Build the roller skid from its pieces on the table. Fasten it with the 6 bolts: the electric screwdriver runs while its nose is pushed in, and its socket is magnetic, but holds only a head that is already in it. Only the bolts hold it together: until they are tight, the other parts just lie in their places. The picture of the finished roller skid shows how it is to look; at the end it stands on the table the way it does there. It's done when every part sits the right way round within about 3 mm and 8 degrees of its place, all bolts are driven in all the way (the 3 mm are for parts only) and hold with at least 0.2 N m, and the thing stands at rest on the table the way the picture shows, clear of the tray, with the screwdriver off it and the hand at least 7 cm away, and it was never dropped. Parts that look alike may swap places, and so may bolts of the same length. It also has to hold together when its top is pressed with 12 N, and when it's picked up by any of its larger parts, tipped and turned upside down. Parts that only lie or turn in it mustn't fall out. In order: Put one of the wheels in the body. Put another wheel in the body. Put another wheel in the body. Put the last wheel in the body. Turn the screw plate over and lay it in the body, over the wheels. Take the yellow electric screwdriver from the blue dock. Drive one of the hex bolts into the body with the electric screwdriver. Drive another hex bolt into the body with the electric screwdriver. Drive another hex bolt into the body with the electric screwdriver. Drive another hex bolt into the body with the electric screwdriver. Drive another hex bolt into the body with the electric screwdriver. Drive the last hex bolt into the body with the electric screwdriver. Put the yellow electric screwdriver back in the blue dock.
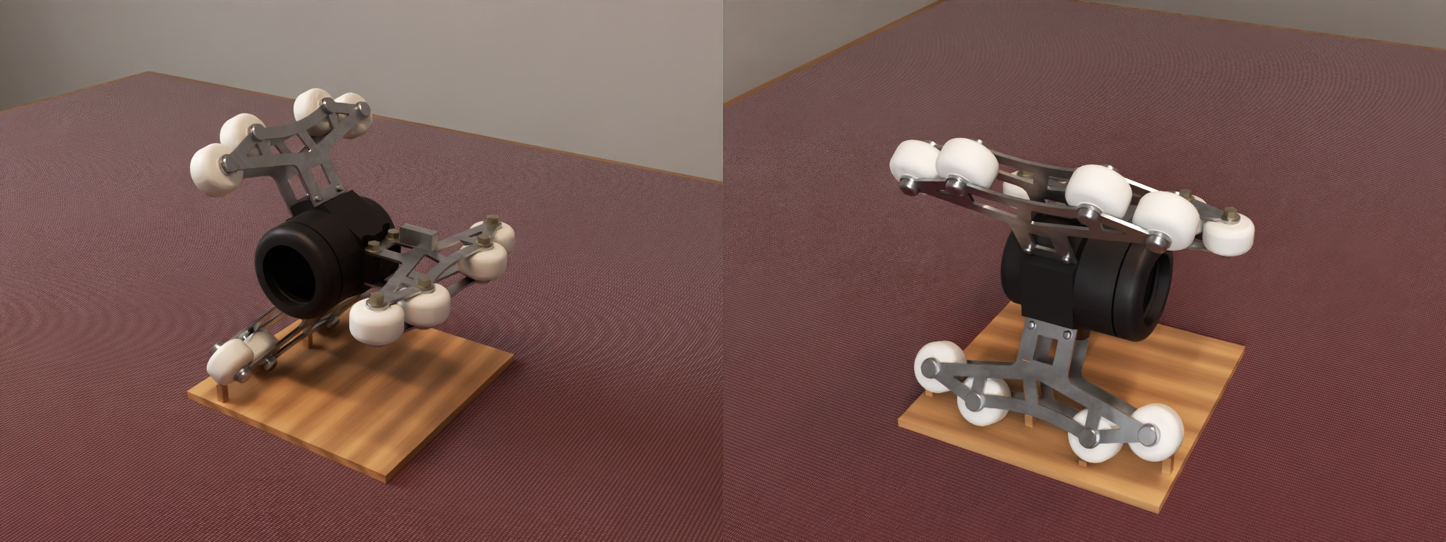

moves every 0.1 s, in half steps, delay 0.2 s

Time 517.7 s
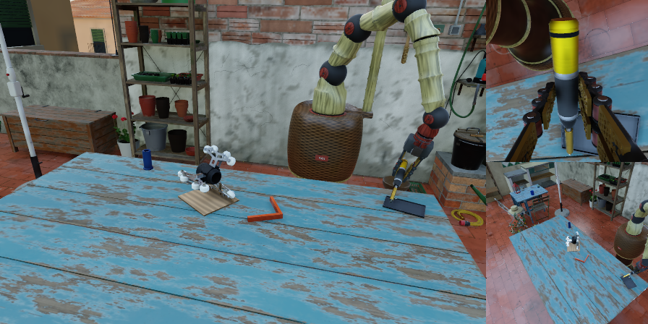C524 R666642551488596527587523457030e646483574

R477462505504492496500
R455448504506486495500
R435438503509484495500
R419434509510482496500
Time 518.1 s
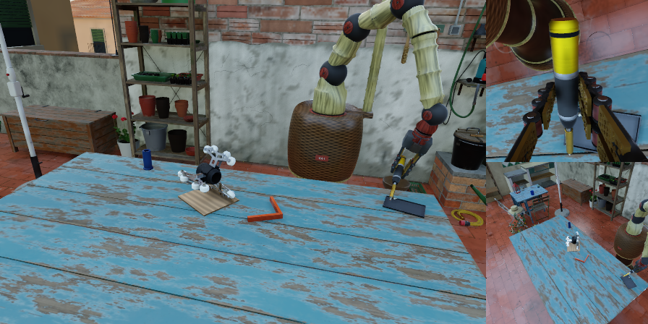C524 R661635551489595529590522463030e640477577

R412434510510482496500
R410438512510482496500
R410442509511482498500
R411444503513482499500
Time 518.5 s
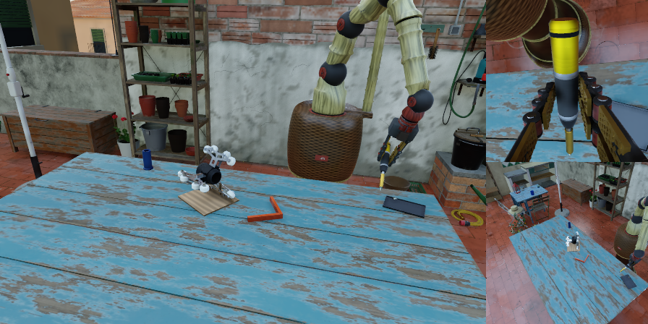C524 R643621553489593534595520477030e627468581

R409444499513482499500
R405444497511480498500
R402446497511480498500
R403448495511480500500
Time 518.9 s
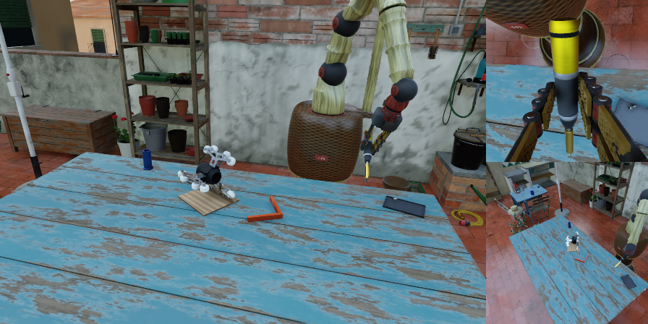C524 R623610553487590541598518492030e616463585

R404450493513480502500
R407450493514480501500
R407450493514478501500
R407450490513478502500
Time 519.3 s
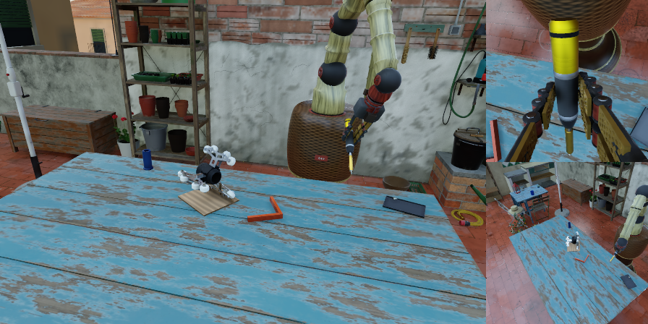C524 R602599552482587547598517507030e608460586

R406450489513478502500
R404452488514476503500
R401454487514476503500
R401454487514476503500
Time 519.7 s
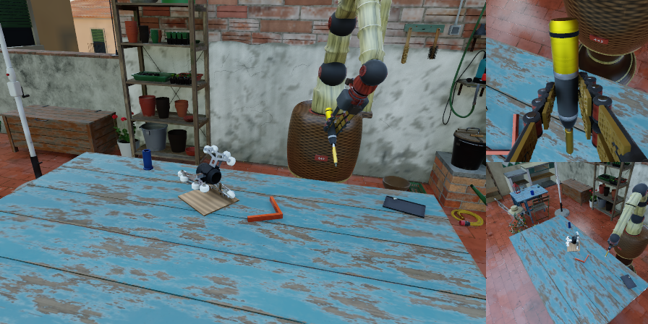C524 R581589549474582551596515525030e601459587

R402454485515476505500
R402456482515474505500
R400458480515474505500
R400458480515474508500
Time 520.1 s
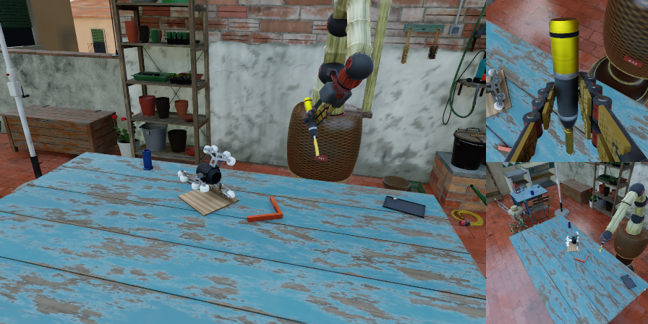C524 R560580546464575555590512543030e595460585

R400458480515472508500
R402460479515472508500
R400460477515472511500
R399462476515470511500
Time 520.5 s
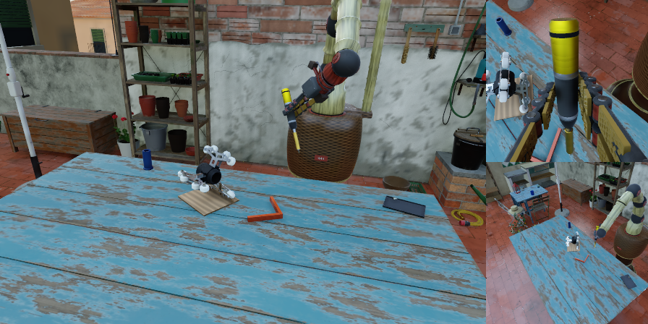C524 R539571541450567555579509560030e590461583

R399462476514470512500
R399466479515470513500
R403472480515468513500
R406476481514468515500
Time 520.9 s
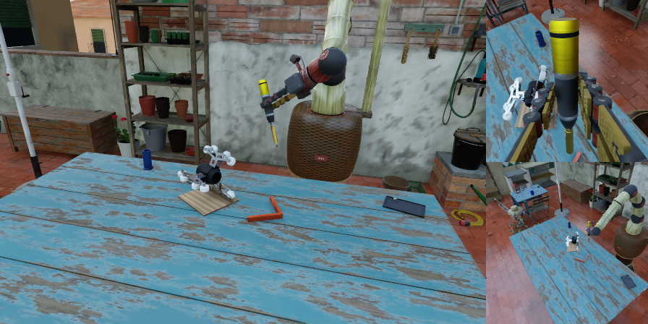C524 R516564536435556550564507576030e585463581

R407480479511470515500
R409486481511470515500
R410494485511470515500
R411502486509470516500
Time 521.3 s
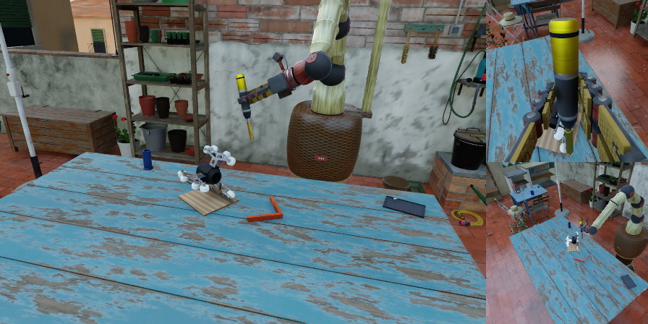C524 R496560532420545540546504589030e580465580

R414514487509472516500
R419524485508472514500
R427540486505474514500
R437556490505476514500
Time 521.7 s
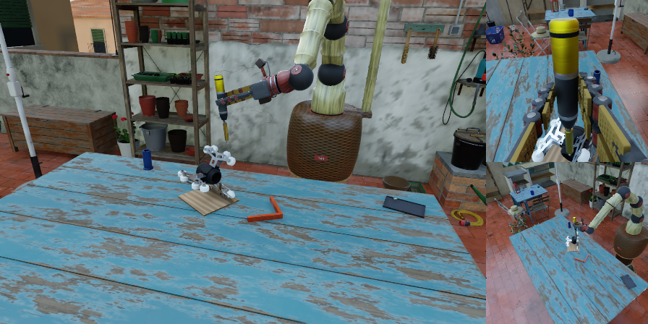C524 R476563528409533525527501596030e573469579

R454570494504478513500
R473582497502480511500e458558460
R489578500502484509500
R500564500503490506500
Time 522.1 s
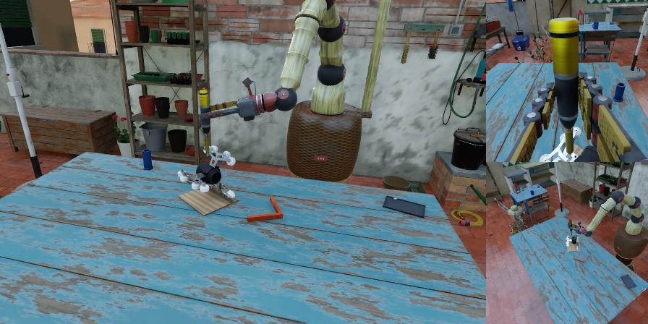C524 R465578526403524511511500599030e564479573

R504546502500494503500
R506526500
R504512502
R503506500
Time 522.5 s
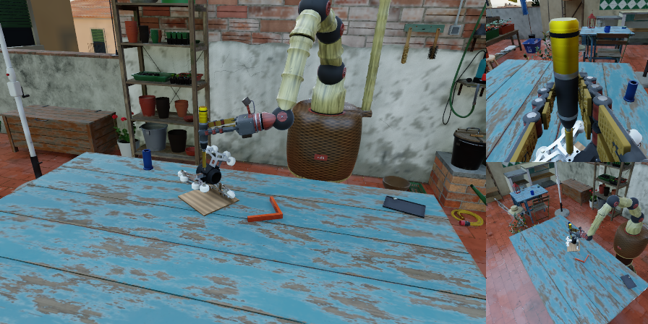C524 R465590526402521506506499600030e560487569

R503504500
R501502501
R501498501
hold
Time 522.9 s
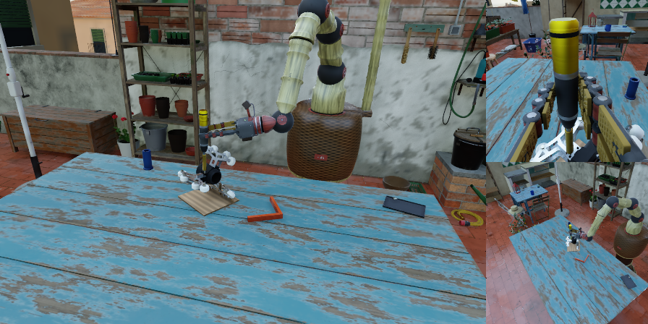C524 R464592526402521506506499600030e560488568

hold
hold
hold
hold
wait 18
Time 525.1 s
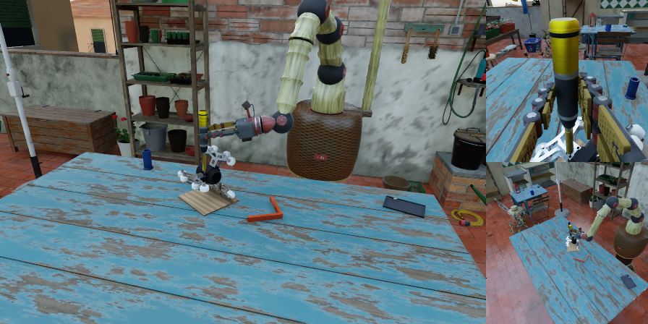C524 R464592526402521506506499600030e560488568

hold
hold
hold
hold
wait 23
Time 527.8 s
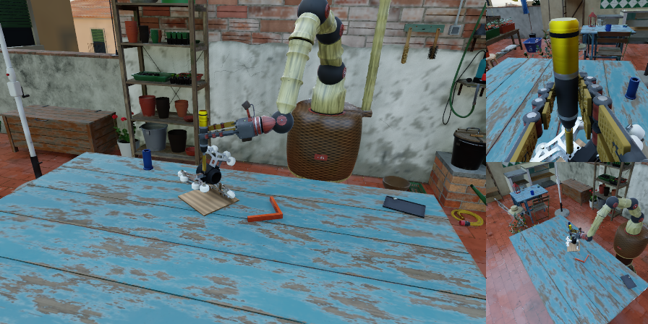C524 R464592526402521506506499600030e560488568

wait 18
R503496500
R503500500
R501502501
R501502501
R503502503
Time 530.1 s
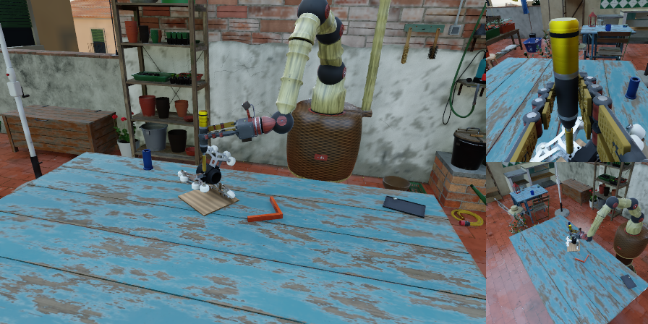C524 R464592526402521506506499600030e560489567

R504502502
R504500502
R501500501
R501500501
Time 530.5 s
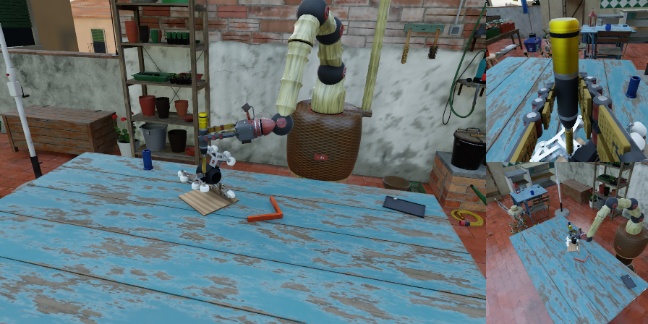C524 R464594526402521506506499600030e559490567

R503502503
R503506503
R501508501
R501508501
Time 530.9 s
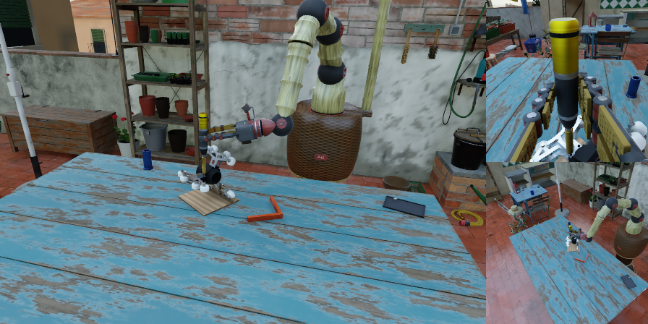C524 R464594526402521506506500600030e559491566

R501496501500500500500
hold
hold
hold
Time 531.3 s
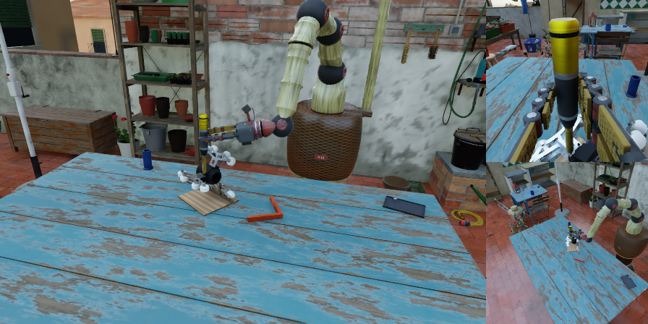C524 R464594525402521506506499600030e559491566

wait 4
R501498501
hold
R503498503
hold
R504496504
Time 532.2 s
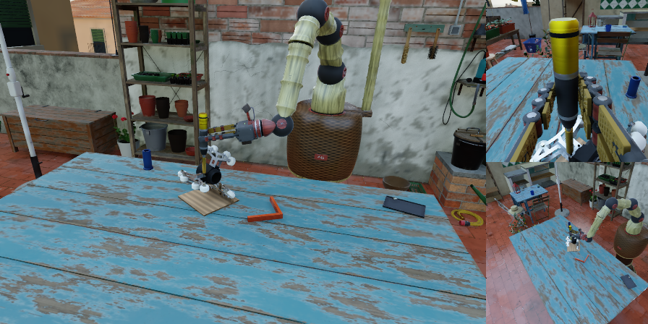C524 R464594525402521506506499600030e559491566

hold
R501498504
R498498504
hold
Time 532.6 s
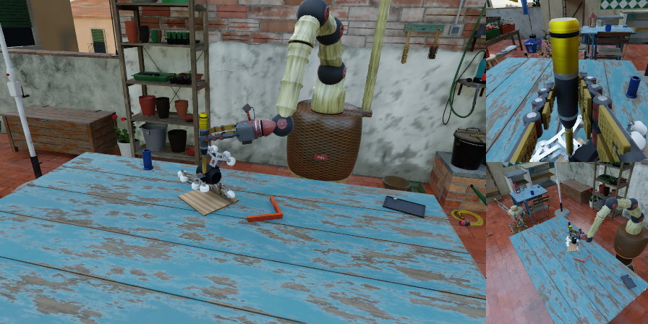C524 R465594526402521506506499600030e559490567

R500496500
hold
R503492497
R504496499
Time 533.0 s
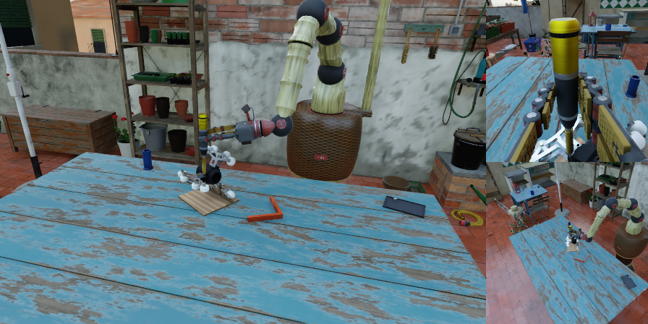C524 R464595526402521506506499600030e559490567

R506498500
R504498502
R504498502
R504498504
